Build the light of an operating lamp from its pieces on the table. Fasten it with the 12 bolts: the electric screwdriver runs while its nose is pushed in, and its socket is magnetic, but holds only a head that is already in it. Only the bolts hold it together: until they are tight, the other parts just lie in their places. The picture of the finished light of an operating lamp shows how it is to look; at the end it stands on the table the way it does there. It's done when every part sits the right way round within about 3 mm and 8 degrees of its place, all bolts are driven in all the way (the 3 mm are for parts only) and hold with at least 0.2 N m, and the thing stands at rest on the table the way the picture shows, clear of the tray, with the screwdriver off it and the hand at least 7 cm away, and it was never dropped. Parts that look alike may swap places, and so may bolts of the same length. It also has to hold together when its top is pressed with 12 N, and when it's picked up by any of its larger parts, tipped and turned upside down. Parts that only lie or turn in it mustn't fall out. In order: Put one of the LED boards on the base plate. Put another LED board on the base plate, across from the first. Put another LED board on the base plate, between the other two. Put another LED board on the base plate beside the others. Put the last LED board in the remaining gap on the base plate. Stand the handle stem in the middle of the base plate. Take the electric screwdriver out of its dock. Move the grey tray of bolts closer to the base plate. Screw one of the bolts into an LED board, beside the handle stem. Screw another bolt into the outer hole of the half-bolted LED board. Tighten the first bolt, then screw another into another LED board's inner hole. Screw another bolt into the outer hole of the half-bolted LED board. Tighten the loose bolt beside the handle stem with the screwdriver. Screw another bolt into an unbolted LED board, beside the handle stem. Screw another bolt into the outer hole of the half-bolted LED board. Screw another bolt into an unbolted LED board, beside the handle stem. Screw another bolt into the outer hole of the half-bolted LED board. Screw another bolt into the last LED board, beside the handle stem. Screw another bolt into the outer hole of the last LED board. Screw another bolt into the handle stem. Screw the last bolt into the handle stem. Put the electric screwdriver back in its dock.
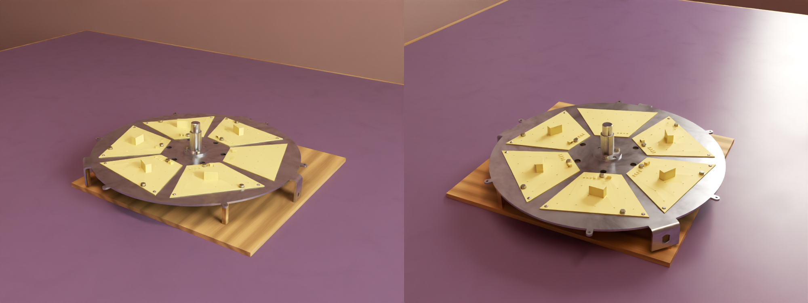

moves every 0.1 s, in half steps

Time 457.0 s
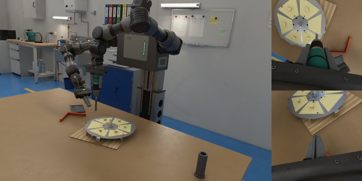C515 R436626597554560441427500432002e374549686 L451581563500600500404500529036e508486548

R499474400441536451500 L437478579501542501500
R499480405445532459500 L441480574501538501500
R508490421461522473500 L451482559500532500500
R517502443479512487500 L463486545500524500500
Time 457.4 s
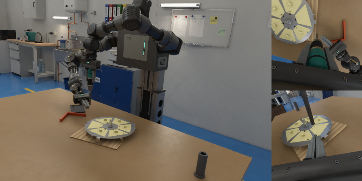C515 R437623581552525418416500446002e383567688 L440578576500600500414500551036e498484560

R515504467 L481490526500514500500
L493494512
R503504497
hold
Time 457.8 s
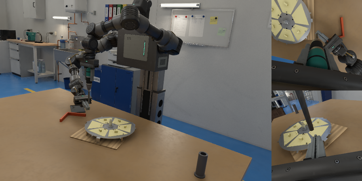C515 R438623578552523418415500447002e385571685 L438577579500600500416500555036e495484563

hold
hold
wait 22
R501496501 L501498501500498500500
R503488506 L501498501500486500500
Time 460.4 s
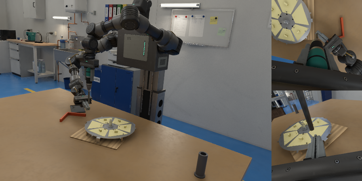C515 R438623578552524418415500447002e385571685 L438578579500600500416500554036e495484563

R503480509 L500498500500474500500
R501478507 L501496499500460500500
R501482501 L501496499500454500500e502504496
R501486499 L501496499499454501500
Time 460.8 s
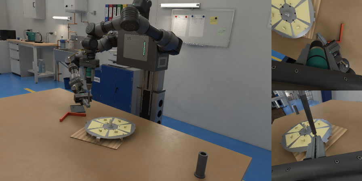C515 R438619579552524418415500447002e384569687 L438577579500600500404500530036e495485562

R501490499 L501498499499468501500
R500492500 L501498501500500500500
L501498501500532500500
R500496500 L500496503500556500500
